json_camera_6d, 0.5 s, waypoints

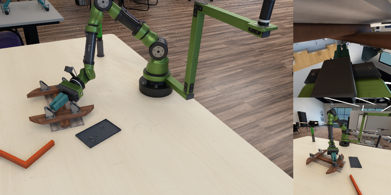R -364 34 1048, -47 64 -61, 88 36 -31, 6. Camera 674, 3 -84 -54
{"arm": {"position": [-0.364, 0.034, 1.048], "rotation": [-0.021, 0.679, 0.734, 0.882, 0.359, -0.306], "gripper": 0.006}}

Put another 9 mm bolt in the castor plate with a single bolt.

{"arm": {"position": [-0.365, 0.039, 1.050], "rotation": [-0.021, 0.679, 0.734, 0.882, 0.359, -0.306], "gripper": 0.000}}
